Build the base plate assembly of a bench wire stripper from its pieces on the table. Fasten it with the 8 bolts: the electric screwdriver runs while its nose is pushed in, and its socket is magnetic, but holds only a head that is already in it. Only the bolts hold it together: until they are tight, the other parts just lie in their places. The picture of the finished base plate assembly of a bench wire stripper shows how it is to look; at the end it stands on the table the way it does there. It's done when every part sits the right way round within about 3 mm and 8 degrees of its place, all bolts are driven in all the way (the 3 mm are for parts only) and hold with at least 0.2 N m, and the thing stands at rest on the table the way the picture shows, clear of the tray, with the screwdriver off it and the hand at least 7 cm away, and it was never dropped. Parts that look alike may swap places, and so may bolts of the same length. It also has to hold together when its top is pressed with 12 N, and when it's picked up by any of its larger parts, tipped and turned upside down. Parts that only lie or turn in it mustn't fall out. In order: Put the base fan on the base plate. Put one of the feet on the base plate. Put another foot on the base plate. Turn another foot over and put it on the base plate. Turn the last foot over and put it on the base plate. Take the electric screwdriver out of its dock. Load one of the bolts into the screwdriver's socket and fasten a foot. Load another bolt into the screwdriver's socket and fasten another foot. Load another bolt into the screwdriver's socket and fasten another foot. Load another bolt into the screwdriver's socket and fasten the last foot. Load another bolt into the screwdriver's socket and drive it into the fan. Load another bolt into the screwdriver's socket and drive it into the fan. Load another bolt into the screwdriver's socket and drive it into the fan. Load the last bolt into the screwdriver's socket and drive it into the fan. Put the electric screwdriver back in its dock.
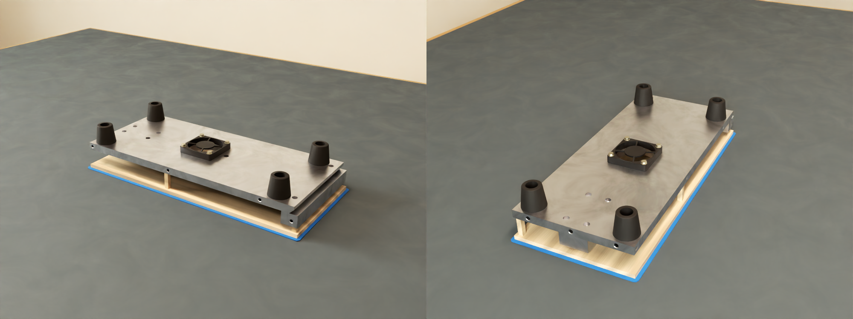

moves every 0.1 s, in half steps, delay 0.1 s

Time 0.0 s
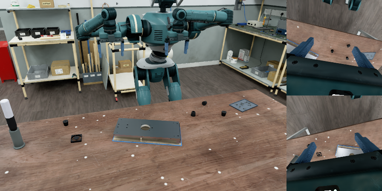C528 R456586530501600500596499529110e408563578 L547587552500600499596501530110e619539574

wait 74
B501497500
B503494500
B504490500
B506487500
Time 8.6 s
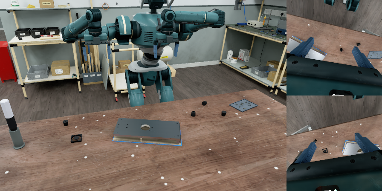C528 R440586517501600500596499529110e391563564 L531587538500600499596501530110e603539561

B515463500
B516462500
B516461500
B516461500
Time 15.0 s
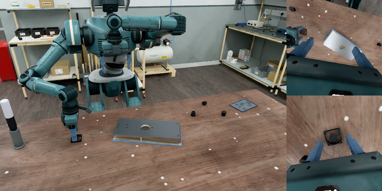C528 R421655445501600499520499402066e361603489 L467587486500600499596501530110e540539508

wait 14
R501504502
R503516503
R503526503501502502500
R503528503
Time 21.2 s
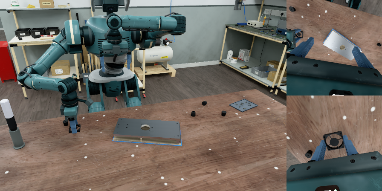C528 R422646446500600499519499402048e361600487 L467587486500600499596501530110e540539508

R499472503
hold
R500498500
hold
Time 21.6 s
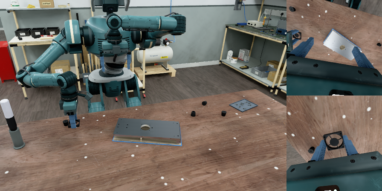C528 R422640446500600499519499402048e360598486 L467587486500600499596501530110e540539508

hold
R500500500
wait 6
R506500500500496500500
R523500499500486500500e514494485
R550500499500470500500
R576498501500452500500e552486460
R599496502500436500500e569476453
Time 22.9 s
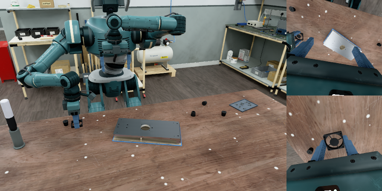C528 R427640446500600499530499405048e364598483 L467587486500600499596501530110e539539508

R614490503500424500500e582464448
R624484507499416498500e594454447
R618480508499414498500e592444454
R606478508499420498500e585440462
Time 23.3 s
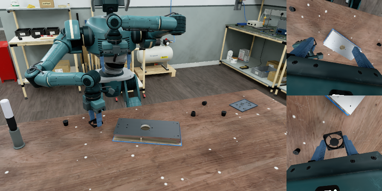C528 R446638446500600500569500427048e381591472 L467587486500600499596501530110e539539508

R586478506500430500500e574442474
R564482503500444500500e558454484
R546484500499458498500e541462489
R527492498499474498500
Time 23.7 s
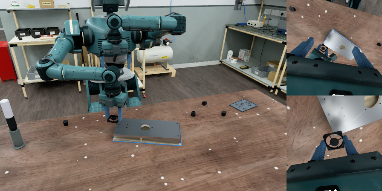C528 R469634447500600500598500479048e397579467 L467587486500600499596501530110e539539508

R512496498500488500500
hold
hold
hold
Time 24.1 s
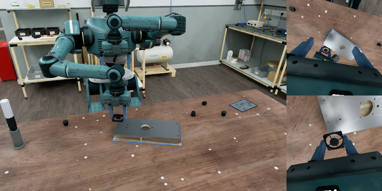C528 R473633447501600500600499490048e400577466 L467587486500600499596501530110e539539508

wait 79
L500500500500500500460
R514502504 L508502504500494500460
R535506510 L520502508500484500460
R562510518 L534502514498472501460
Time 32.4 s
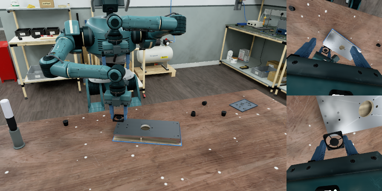C528 R475633448501600500600499490048e401577466 L468587486500600499595501532093e540539509

R583512522 L545500517499462503460
R593512529 L560498523499450503465
R594512531499500498500 L575498524499438503500
R585520529 L587502529499426503500
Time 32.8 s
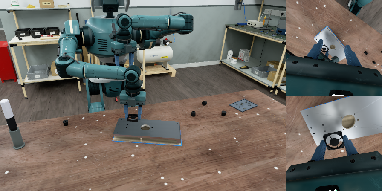C528 R492635453500600500600500490048e416578468 L479587490499600498580502560057e549539514

R571530526 L594506533499418504500e583498576
R543538518 L598508538499416504500
R515540508 L601506539499414504500
R500530500 L603504539499412504500
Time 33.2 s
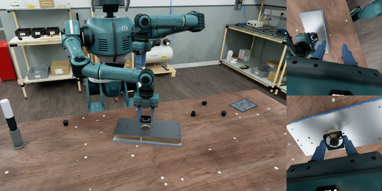C528 R504642458501600500599499490048e431580473 L499588496497600495533505594045e567539530

L602500537500412506500
R500502500 L603500539500412506500
L601500541502414508500e544526616
L598502538502416508500
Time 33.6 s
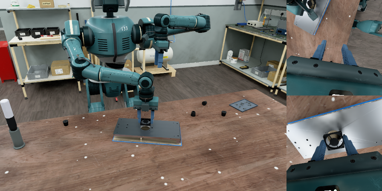C528 R504645457501600500599499490048e431582474 L519588503496600493476506597045e581544553

L596502532502414508500
L596502532502412508500
L593502535502414508500
L594502539502416508500
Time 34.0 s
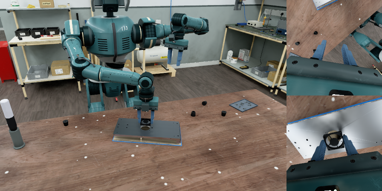C528 R504645457501600500599499490048e431581474 L540589510494599491423501564045e586552576

L599500540503414510500
L600500537504414511500
L598504538504414511500
L600506537504414511500
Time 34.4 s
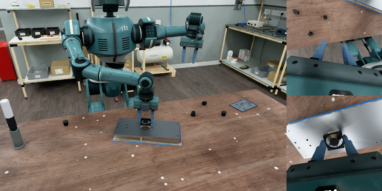C528 R504645458501600500599499490048e431581474 L564589520492599489400492498045e585560594

L600504535504414511500e485530545
L600504537504414513500
L598506536506416513500
L586520533507414515500
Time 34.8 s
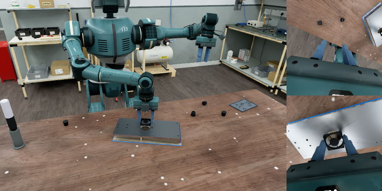C528 R504645457501600500599499490048e431582474 L583590527491599486417485446045e581566604

L569538526507412515500e488514523
L545566517507412515500
L521592506507414515500
L504608501507414515500e485512526
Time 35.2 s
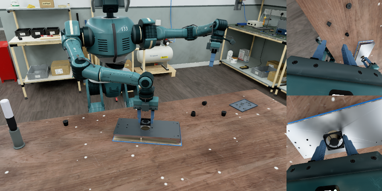C528 R504645457501600500599499490048e431582474 L598601534488598484476482405045e579569610

L501608497505414517500
L503606495505414517500
L503604495508416518500
L499594496507424517500e501502497
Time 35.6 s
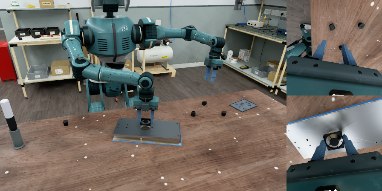C528 R504645458501600500599499490048e431582474 L598621534487597482532487406045e576570614

L498588501507430517500
L497574505504440513500
L497564505504452511500
L497554503502470506500
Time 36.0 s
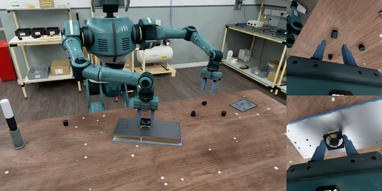C528 R504645458501600500600499490048e431582474 L597641535485597479577498437045e577569613

L498552501501484504500
L500536500501494502500
L500516500
L500502500
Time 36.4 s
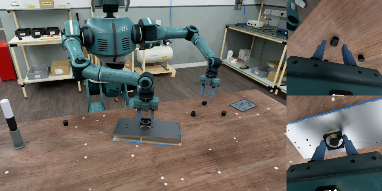C528 R504645457501600500599499490048e431582474 L596650535485596479584501446045e579568610

hold
hold
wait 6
R500506500
R500514500
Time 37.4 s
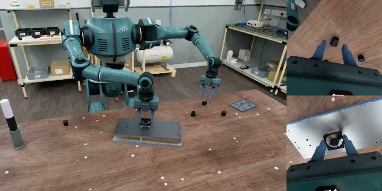C528 R504645457501600500599499490048e431582474 L596651535485597479584501445045e579568610

R497518499500498500500
R497520499
R499518498
R500512500
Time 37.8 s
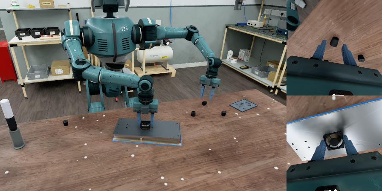C528 R504648457501600500600499491048e431583474 L596651535485597479584501445045e579568610

R500508500
R500506500
R500506500
hold
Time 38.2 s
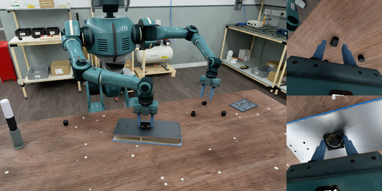C528 R504650457501600500600499491048e431584475 L596651535485597479584501445045e579568610

R500502500
R500502500
R500504500
hold
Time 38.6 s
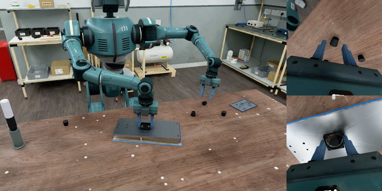C528 R504651457501600500600499491048e431585475 L596651535485597479584501445045e579568610

R500502500
hold
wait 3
Re503480495
hold
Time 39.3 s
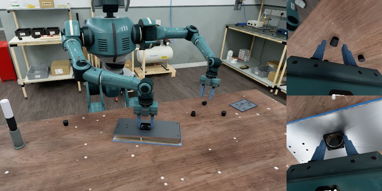C528 R504651457501600500600499491048e432585475 L596651535485597479584501445045e579568610

hold
hold
R499502498500502500500
R499502496
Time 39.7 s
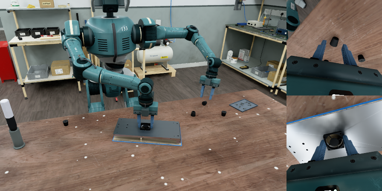C528 R504651457501600500600499491048e432582474 L596651535485597479584501445045e579568610

R499504498
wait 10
R500502500
hold
hold
hold
hold
hold
hold
hold
hold
hold
R501502502
hold
hold
hold
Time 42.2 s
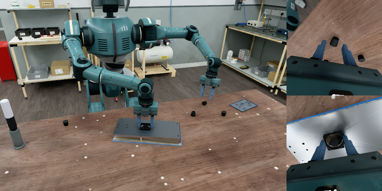C528 R504651457501600500600499490048e432582474 L596651535485597479584501445045e579568610

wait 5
Re499490498
hold
R501502502
hold
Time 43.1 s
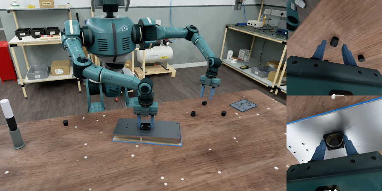C528 R504651457501600500599499490048e432581474 L596651535485597479584501445045e579568610

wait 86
R499502498
hold
hold
hold
hold
hold
hold
hold
hold
hold
hold
hold
hold
hold
hold
hold
hold
hold
hold
hold
hold
hold
hold
hold
hold
hold
hold
hold
hold
hold
hold
hold
hold
hold
hold
hold
hold
hold
hold
hold
hold
hold
R499502496
hold
R499502496
hold
hold
hold
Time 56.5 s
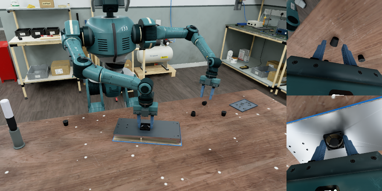C528 R504651457501600500599499490048e432581474 L596651535485597479584501445045e579568610

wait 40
R499502498500500500514
R499502498500500500512
hold
hold
R500486500
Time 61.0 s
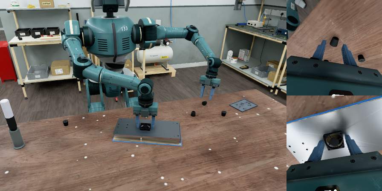C528 R504652457501600500599499490060e432581474 L596651535485597479584501445045e579568610

R498464501
R492448501500500500484
R484444501
R463456503500502500500
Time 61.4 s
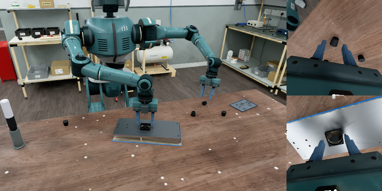C528 R503645457501600500599499490051e430578473 L596651535485597479584501445045e579568610

R433478509
R411496512500504500500
R402504515
R399506520502504499500
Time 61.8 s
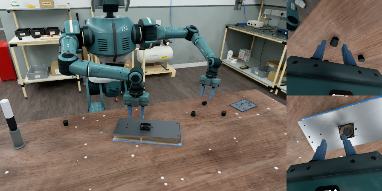C528 R490639458501600499599499488044e416575467 L596651535485596479584501445045e579568610

R398504522503504501500
R395504521501504502500
R397504518501504502500
R400506517
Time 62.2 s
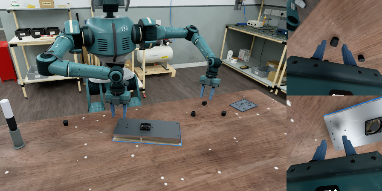C528 R469640462502600499599498486044e394574466 L596651535485596479584501445045e579568610

R404504516503504501500e409488519
R405504518
R402504521501504502500
R400506522501504502500
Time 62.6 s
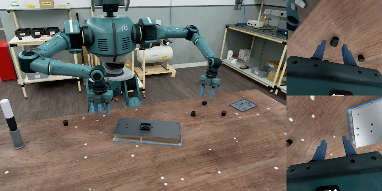C528 R448641466502600500599498483044e374572470 L596651535485596478584501445045e579567610

R394508517500504500500
R397508514500504500500
R399504513
R401500513501504502500
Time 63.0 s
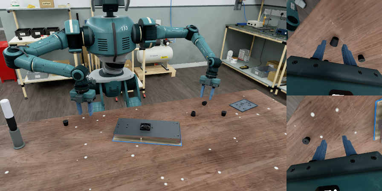C528 R426642469502600499598498480044e354571480 L596651535485596479584501445045e579567610

R399502513
R408512513501504502500
R423530510
R451544505500502500500
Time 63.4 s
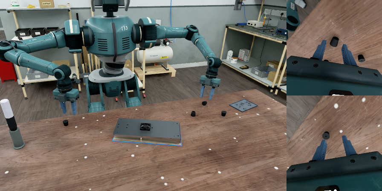C528 R406643472501600500598499478044e337568496 L596651535485596478584501445045e579567610

R476548504
R492536502
hold
hold
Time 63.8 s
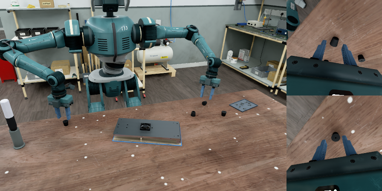C528 R399652473501600500597499477044e334569501 L596651535485597479584501445045e579567610

hold
R502500499
hold
hold
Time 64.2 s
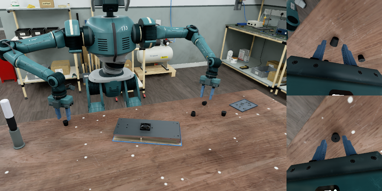C528 R399652473501600500597499477044e334569501 L596651535485597479584501445045e579567610

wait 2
L500500500498500501500
L499500496493502504500
L498498494487504511500
L498498494478506516500
L498500494471506520500e496500508
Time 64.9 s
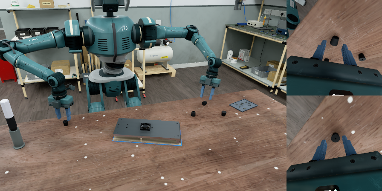C528 R399652473501600500597499477044e335569500 L596651534483595476583501445045e578568610

L498500492469508522500
L498502492473508521500e505494490
L498506492480506515500
L499514496486502509500
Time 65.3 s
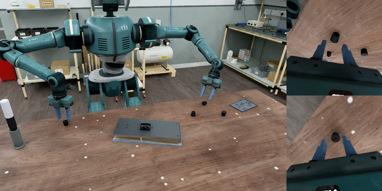C528 R399652473501600500597499477044e335569500 L596651533468585459580501440045e578568610

L501522497e510492480
L502530499498500501500
L502528499
L500522500
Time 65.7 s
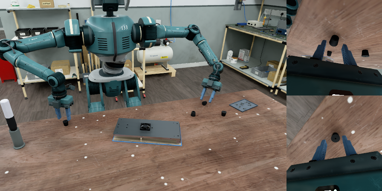C528 R399652473501600500597499477044e335569500 L596655532462579452579501439045e580566606

hold
L500504500
L500500500500500500460
L500500500500500500460
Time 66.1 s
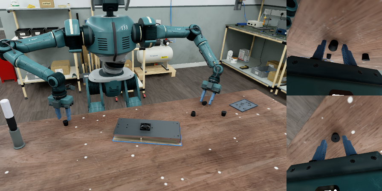C528 R399652473501600500597499477044e335569500 L596658532462579452579501439045e581566604

L500500500500500500460
L500500500500500500467
L500500500
hold
